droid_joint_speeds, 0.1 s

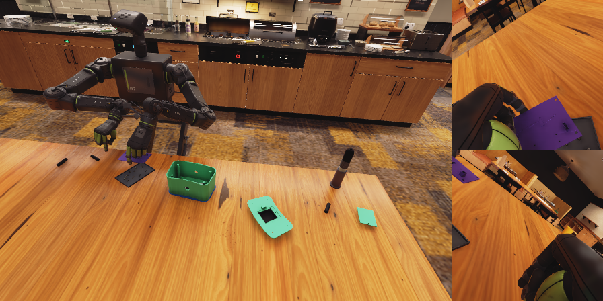R joints 80 19 -100 121 17 -108 108, 471 -37 73, 41 -8 -91, 89 -18 42, 0, tips 21 44 80, 17 48 124, 6 44 75, -10 40 67, -22 39 60. L joints 59 36 -42 99 51 -83 40, 569 157 129, -1 -20 -98, -99 11 -1, 41, tips 16 -9 125, 15 -84 125, 6 -45 65, -10 -42 58, -21 -41 52. Torso joints 305. Base. Camera 1297 594 748, -80 -7 -59, -12 99 5

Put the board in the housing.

[-0.01, 0.00, -0.01, -0.01, -0.02, 0.01, 0.01, 1.00, 0.000, 0.000, 0.000, 0.000, 0.000, 0.000, 0.000, 0.000, 0.000, 0.000, 0.000, 0.000, 0.000, 0.000, 0.000, 0.05, 0.17, -0.09, 0.11, -0.24, -0.18, 0.65, 0.73, 0.000, 0.000, 0.000, 0.000, 0.000, 0.000, 0.000, 0.000, 0.000, 0.000, 0.000, 0.000, 0.000, 0.000, 0.000, 0.008, 0.000, 0.000, 0.00]
